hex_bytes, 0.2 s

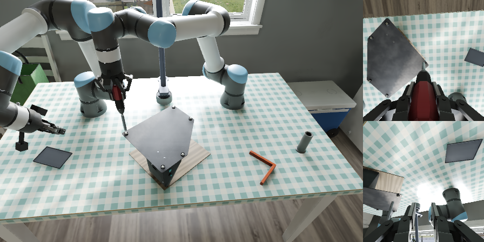R -450 586 597, 23 82 53, -91 -1 41, 29. L -236 511 709, 1 100 0, -100 1 -4, 33. Camera 1638, 1 67 74, 100 -1 0

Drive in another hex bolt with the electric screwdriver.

8007FF800800800800A7D7D182E7FB800800800FFF
